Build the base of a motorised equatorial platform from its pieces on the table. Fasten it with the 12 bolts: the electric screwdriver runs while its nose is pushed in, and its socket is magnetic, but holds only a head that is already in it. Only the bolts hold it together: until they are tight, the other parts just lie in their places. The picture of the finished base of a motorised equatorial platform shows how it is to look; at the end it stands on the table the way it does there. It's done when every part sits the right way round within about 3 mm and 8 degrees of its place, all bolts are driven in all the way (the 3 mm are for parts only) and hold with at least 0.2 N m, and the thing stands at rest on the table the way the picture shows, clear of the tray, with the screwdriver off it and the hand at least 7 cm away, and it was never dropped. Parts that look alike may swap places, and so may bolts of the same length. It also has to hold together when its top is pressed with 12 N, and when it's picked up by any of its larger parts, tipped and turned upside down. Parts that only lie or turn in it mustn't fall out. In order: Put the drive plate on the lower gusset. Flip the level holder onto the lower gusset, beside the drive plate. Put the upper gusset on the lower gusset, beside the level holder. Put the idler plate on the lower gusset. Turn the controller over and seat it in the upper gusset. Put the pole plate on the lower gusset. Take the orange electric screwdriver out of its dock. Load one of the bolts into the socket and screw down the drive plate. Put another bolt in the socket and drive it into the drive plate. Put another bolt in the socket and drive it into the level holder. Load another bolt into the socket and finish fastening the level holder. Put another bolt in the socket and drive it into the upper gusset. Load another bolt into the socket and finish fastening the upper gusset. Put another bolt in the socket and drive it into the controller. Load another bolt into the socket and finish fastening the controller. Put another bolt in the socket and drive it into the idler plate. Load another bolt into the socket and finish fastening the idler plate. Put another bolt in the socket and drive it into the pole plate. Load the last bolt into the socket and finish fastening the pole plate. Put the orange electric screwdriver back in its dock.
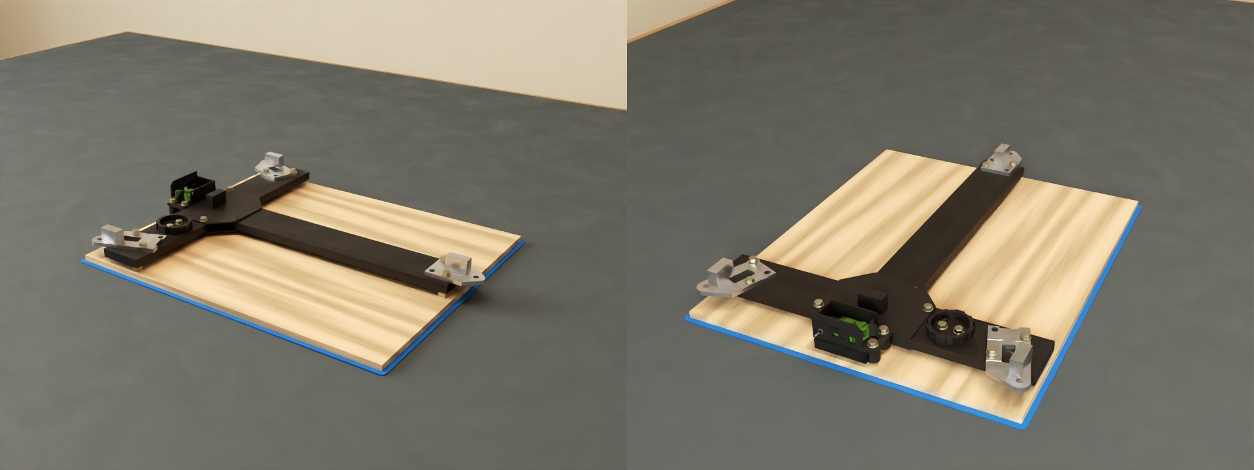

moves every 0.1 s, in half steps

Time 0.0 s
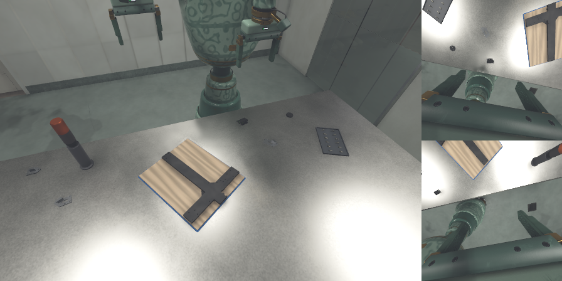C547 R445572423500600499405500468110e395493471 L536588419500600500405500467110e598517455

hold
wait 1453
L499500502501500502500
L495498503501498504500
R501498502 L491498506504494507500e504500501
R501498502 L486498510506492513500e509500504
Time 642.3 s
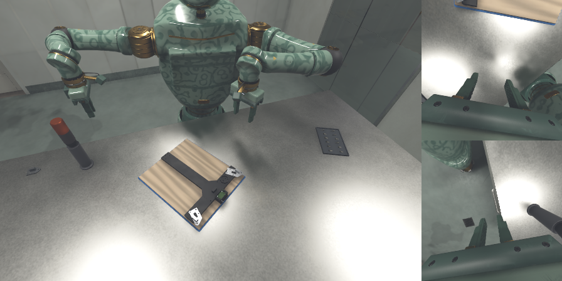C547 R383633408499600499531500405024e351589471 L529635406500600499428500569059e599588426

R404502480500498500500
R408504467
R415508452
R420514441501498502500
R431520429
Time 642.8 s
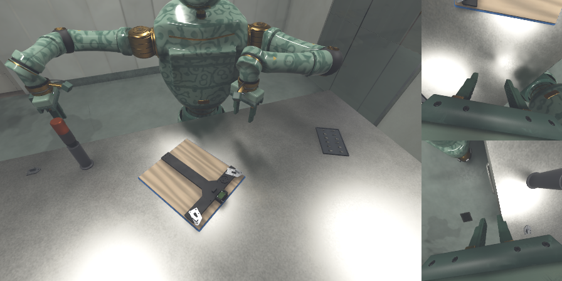C547 R359635398500600500533500405024e351590468 L529635406500600499428500569059e599588426

R446522421499498502500
R454526415
R462530413
R465532410499498502500
R468534413e534506410
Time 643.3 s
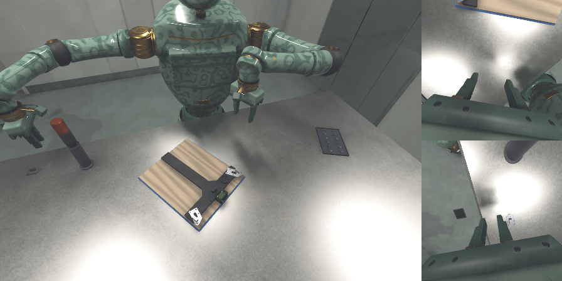C547 R347643375500600501534501406024e355593445 L529635406500600499428500569059e599588426

R472538418
R476538434497498503500
R486540462
R493534488
R498518499
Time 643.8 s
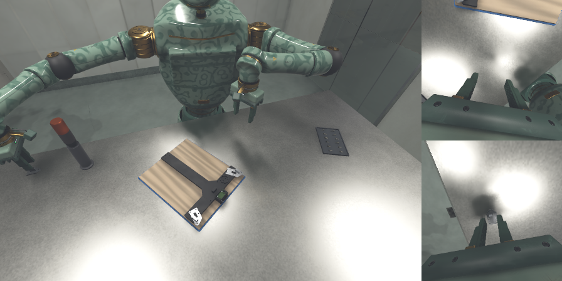C547 R341654361500600501535501406024e364596429 L529635405500600499428500569059e599588426

R500504500
hold
hold
hold
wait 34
R500498500500500500496
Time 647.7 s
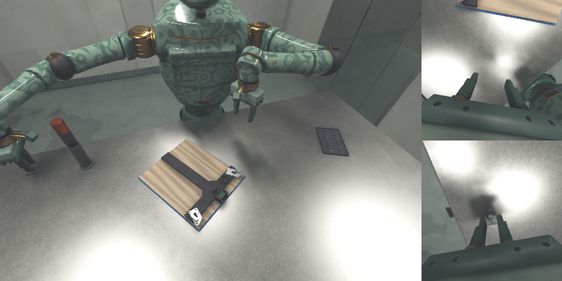C547 R341655361499600500535500406024e364596429 L529635405500600499428500569059e599588426

R496502501
R492508502498500499497
R490512503
R492514502
R498514499
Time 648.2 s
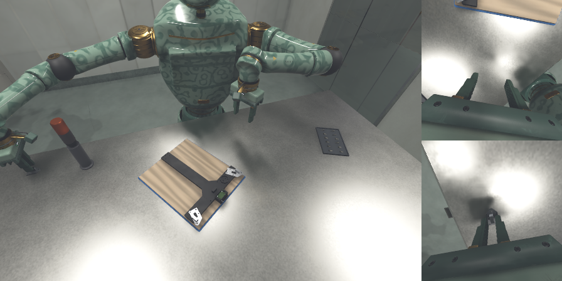C547 R339657361500600499535499406017e364597429 L529635406500600499428500569059e599588426

R500512500
R500508500
hold
hold
R501498502500502500483
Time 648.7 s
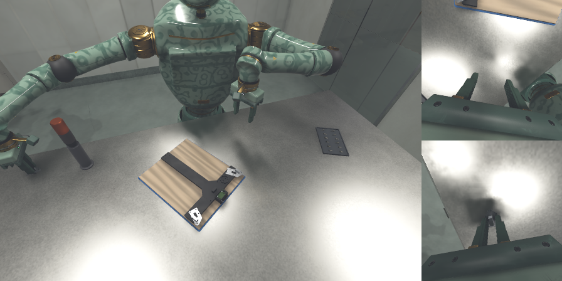C547 R339659361500600499535499406017e364598428 L529635405500600499428500569059e599588426

hold
hold
hold
hold
hold
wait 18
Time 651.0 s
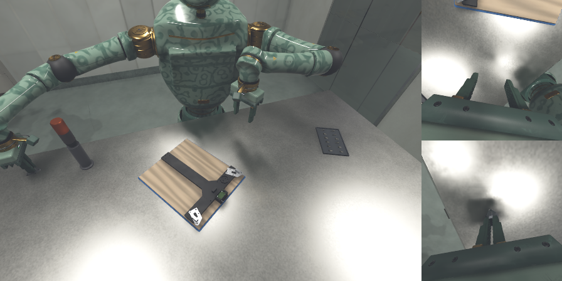C547 R339659361500600499534499406007e364598428 L529635405500600499428500569059e599588426

R499488502
R499472502
R503452503500498500500
R508438508500496500500
R523442523500486500500
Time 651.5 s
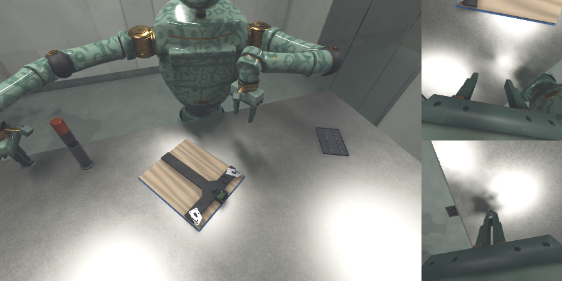C547 R341648362500600499537499407007e363595430 L529635405500600499428500569059e599588426

R539456543500474500500
R552466561501466498500
R558474571501460498500
R565476574501456498500
R567476571504454499500
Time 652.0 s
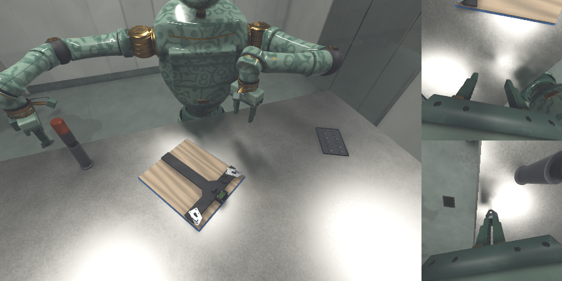C547 R356640379499600498567499426007e354592450 L529635406500600499428500569059e599588426

R566478567504454499500
R570480566501454498500
R576482560501452498500
R584486550502450499500
R593494531502448499500
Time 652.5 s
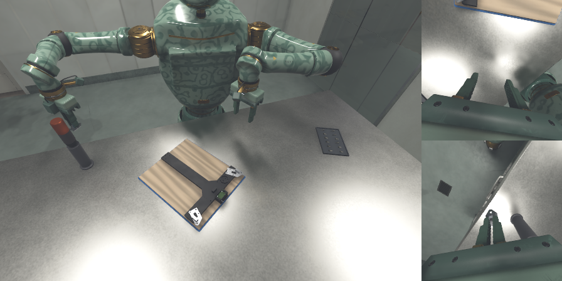C547 R376635394499600498593500464007e352590462 L529635406500600499428500569059e599588426

R597500513501450498500
R596504495501452498500
R595506483502454499500
R595506477502456499500e520504422
R593506475499458498500
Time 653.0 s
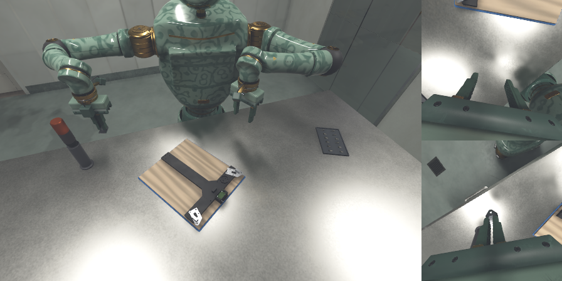C547 R402637390500600500600500508007e355591446 L529635405500600499428500569059e599588426

R593506475499458498500
R592512473500458500500
R592512471500458500500e545506420
R593508475499458498500
R595506475498458499500
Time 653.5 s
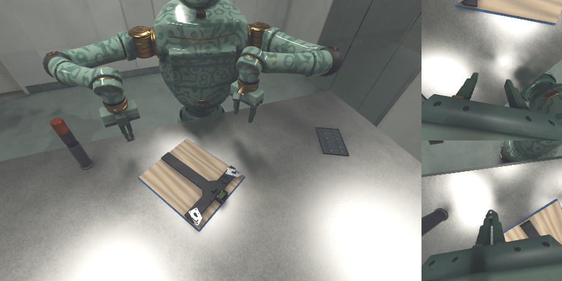C547 R428640382500600500589500547007e367593424 L529635405500600499428500569059e599588426

R597506474498456499500
R595508475499458498500
R590512474499458498500
R571524479499466498500
R548534487498478499500
